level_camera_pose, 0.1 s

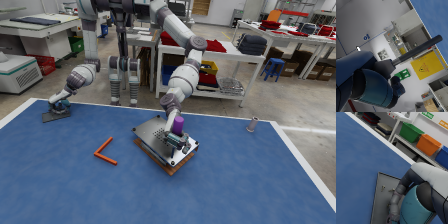R -621 696 823, -4 99 -10, -95 -7 -30, 0, tips 24 49 132, 28 65 135, 9 54 83. L 133 446 397, 72 3 -69, 69 8 72, 0, tips 48 -74 129, 29 -47 85, 8 -47 83. Base. Camera 1461, 6 60 80, 100 -10 0
R345674456496599490405493470000t500500500i500500500m500500500 L533611349572503431569508572000t500500500i500500500m500500500 B500500500

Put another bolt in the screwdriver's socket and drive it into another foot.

R345669456497599489405494470000t500502499i501498498 L527603352572503431569508572000t498496498i501490486m501490489
